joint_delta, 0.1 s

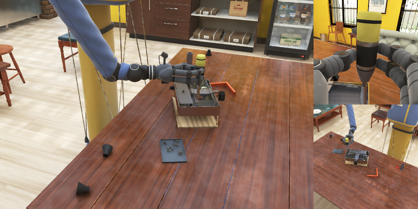R joints 48 76 -120 106 66 7 155, 629 -479 266, 92 40 0, 40 -92 0, 31, tips 0 -26 176, 15 28 178, -15 28 177. Torso joints 934. Base. Camera 869 -1639 757, -30 82 -48, 94 35 1

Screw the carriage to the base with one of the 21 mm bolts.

R498498501497501500501485t500520492i500482494m500484495 B500500500
